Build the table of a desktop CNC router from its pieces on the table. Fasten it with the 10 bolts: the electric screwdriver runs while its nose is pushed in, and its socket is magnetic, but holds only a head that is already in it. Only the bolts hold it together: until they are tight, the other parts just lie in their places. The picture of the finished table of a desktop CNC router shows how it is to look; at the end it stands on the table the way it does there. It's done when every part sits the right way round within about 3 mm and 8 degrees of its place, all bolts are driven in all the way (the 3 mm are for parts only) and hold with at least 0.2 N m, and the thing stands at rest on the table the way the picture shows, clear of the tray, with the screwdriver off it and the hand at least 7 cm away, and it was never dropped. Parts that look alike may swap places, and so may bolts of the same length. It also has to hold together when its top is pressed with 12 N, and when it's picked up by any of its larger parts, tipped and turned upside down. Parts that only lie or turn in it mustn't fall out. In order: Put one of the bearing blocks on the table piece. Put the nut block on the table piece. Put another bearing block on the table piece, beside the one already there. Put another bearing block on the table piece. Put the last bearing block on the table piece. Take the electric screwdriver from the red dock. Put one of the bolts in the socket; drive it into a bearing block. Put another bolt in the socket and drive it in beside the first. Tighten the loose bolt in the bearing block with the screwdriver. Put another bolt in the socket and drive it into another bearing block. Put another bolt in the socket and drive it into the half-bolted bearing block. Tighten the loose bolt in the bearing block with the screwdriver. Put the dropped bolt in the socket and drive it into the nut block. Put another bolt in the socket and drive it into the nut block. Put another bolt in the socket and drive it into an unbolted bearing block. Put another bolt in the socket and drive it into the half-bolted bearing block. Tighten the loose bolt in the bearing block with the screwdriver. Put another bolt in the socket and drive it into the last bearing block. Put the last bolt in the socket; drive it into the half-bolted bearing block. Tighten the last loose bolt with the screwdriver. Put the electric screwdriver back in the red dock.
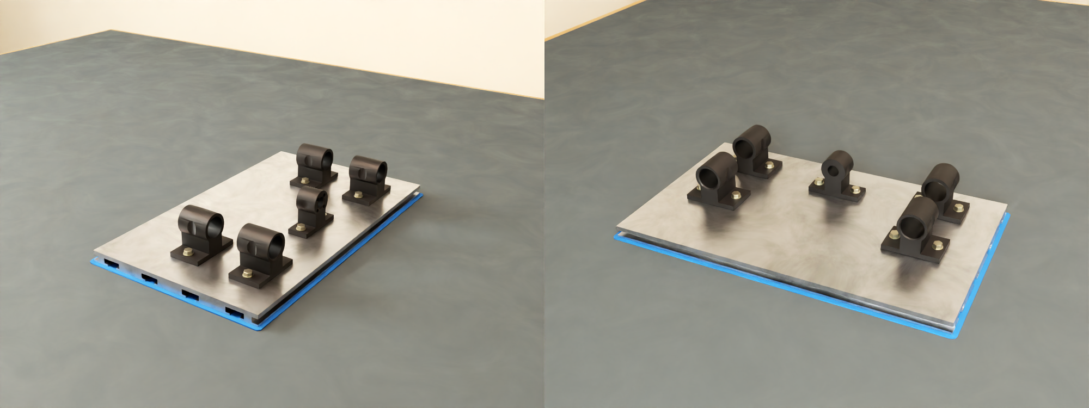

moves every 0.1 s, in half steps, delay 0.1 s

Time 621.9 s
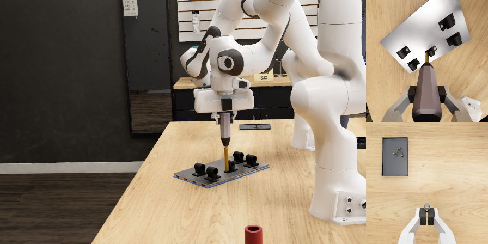C513 R537622847552585492484501401003e577502782 L533607700500600501599500513033e591490621

R457490424490558477500
R458490422486560478500
R460490421485560480500 L502508498
R464490419481560481500
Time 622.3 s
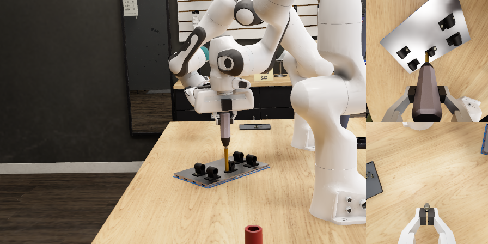C513 R527619828555573460440501420003e567510781 L533607700500600501599500513033e591490621

R468488418479560485500e488510510
R472490418479560485500 L500508500
R474488417478560488500
R476488417476560492500
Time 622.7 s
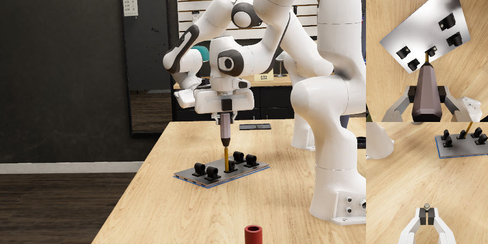C513 R521617812542562433415501447003e566511782 L533607700500600501599499513033e591490621

R480488418475562494500
R484488416475562496500 L500508498
R488486415476562500500e549462500
R490486415476560502500 L502508498
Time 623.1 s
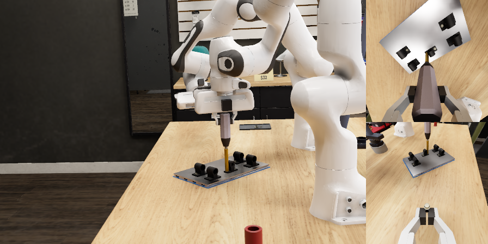C513 R516614792506544411400501494003e574504783 L533607700501600501599499514033e591490621

R492488416476560504500
R490488416477560506500
R487488411479560508500 L500508500
R483490410481558507500
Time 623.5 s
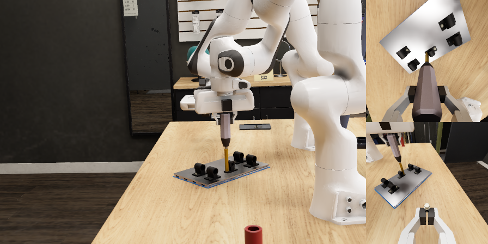C513 R513611773466528410407500536003e587497784 L533607700500600501599499513033e591490621

R476494407487544506500
R471496410491528506500 L502508498
R464498419496514503500
R465500435
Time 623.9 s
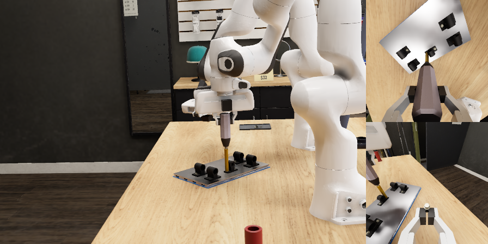C513 R507610754446519418417501556003e590495779 L533607700500600501599500513033e591490621

R470500454
R479500471
R490502488
hold
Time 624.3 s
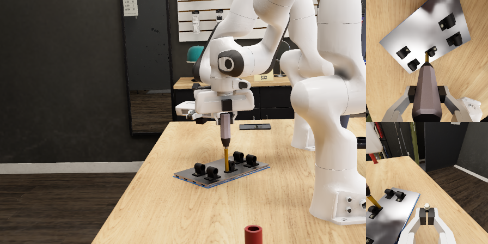C513 R502610747445520419417501556003e589496776 L533607700500600501599500513033e591490621

R500500502500502500500
hold
R500500500
hold
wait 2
